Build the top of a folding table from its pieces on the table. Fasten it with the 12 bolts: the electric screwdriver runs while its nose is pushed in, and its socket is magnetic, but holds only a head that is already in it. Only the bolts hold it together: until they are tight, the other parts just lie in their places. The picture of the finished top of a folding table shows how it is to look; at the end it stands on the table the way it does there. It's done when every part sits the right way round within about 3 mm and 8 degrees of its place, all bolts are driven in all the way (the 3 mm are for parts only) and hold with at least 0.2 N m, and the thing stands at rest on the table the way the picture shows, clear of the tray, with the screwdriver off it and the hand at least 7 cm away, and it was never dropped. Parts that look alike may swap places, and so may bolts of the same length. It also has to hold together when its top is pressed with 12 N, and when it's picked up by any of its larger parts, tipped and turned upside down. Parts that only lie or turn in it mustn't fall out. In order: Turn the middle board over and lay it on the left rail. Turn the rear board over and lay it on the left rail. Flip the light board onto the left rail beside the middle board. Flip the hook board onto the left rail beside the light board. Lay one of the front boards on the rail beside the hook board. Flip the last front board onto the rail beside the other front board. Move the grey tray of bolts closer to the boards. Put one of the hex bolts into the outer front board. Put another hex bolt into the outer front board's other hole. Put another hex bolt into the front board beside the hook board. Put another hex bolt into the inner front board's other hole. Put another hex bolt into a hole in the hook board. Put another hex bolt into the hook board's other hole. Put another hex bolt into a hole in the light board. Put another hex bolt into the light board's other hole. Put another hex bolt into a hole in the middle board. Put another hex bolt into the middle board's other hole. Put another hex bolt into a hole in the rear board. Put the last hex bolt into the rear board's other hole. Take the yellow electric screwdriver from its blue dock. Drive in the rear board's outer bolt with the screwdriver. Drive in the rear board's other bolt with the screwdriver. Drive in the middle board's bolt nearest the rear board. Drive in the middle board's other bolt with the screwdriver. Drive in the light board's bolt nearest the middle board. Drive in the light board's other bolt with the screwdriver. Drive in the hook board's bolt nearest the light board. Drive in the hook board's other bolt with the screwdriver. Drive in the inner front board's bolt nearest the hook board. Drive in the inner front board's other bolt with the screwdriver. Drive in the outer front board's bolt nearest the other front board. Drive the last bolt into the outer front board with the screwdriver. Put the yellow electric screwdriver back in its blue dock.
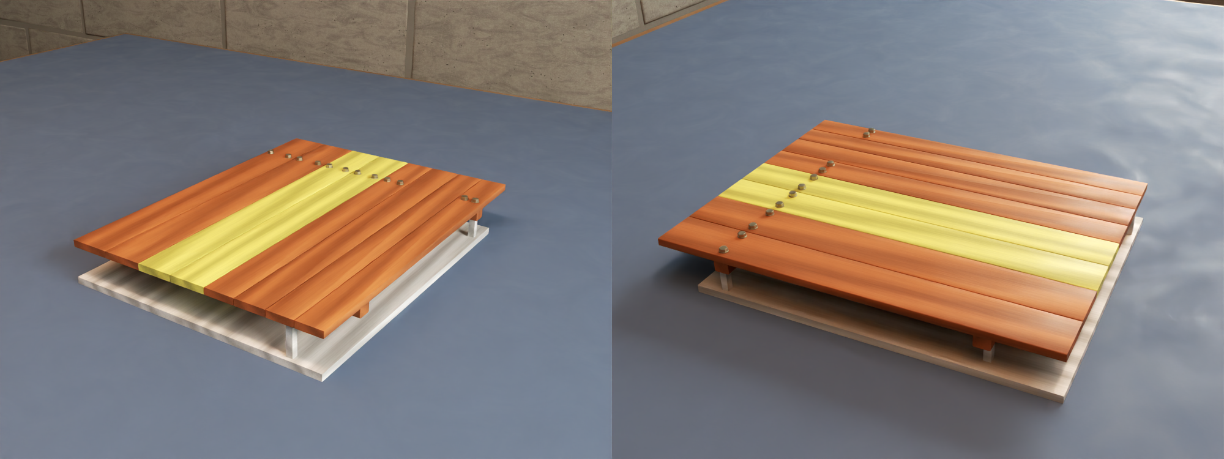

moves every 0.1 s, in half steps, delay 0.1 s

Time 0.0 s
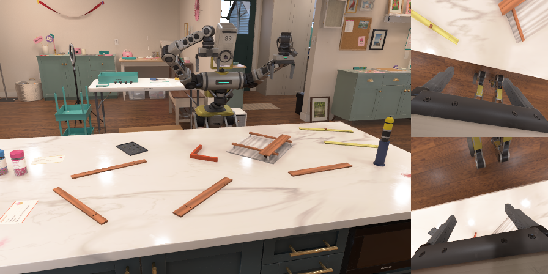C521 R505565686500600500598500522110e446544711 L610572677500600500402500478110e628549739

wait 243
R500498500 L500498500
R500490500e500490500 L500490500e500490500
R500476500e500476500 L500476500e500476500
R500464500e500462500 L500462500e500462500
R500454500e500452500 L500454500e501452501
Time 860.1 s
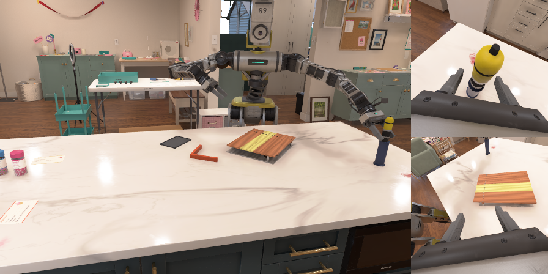C521 R529594647577559476470500405070e455571725 L700615551536563431411500454071e681569660

L496494514
L489490523
L483484534
L476480543
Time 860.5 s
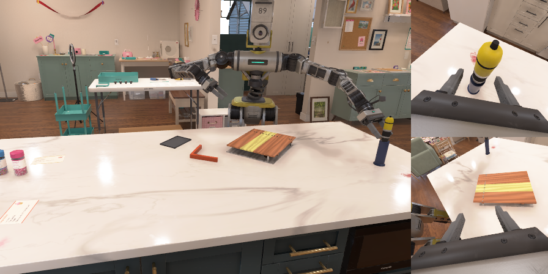C521 R529594647577559476470500405070e455571725 L698613554536563431411500454071e685568663

L475478547
L475480547
L478484541
L486488529
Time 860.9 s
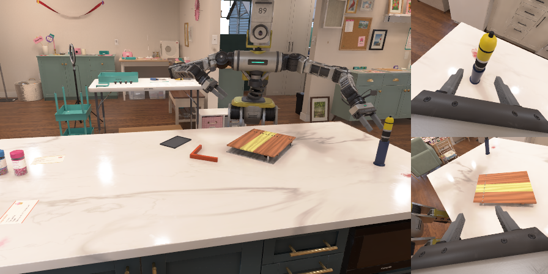C521 R529594647577559476470500405070e455571725 L693609564536563431411500454071e693566670

L492492515
L497498505
L499500501
hold
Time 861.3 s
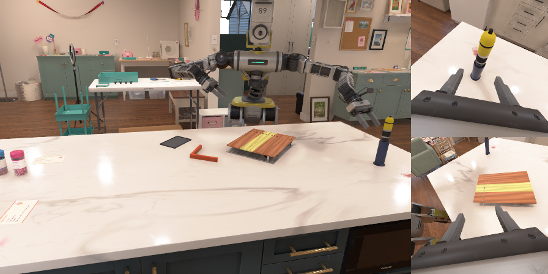C521 R529594647577559476470500405070e455571725 L692608568536563431411500454071e696565673

hold
hold
hold
hold
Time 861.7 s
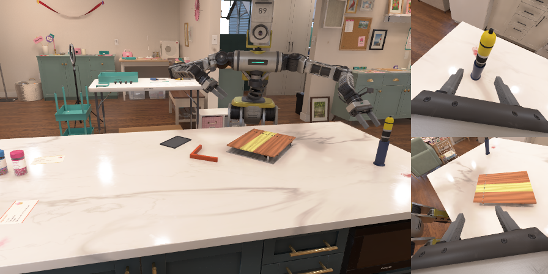C521 R529594647577559476470500405070e455571725 L692608568536563431411500454071e696565673

hold
hold
hold
hold
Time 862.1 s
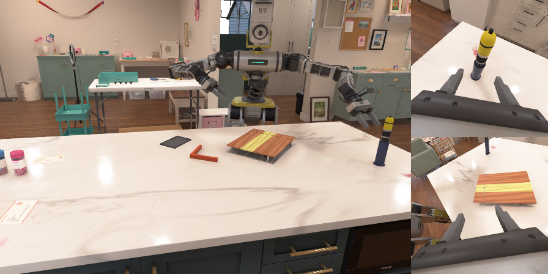C521 R529594647577559476470500405070e455571725 L692608568536563431411500454071e696565673

done
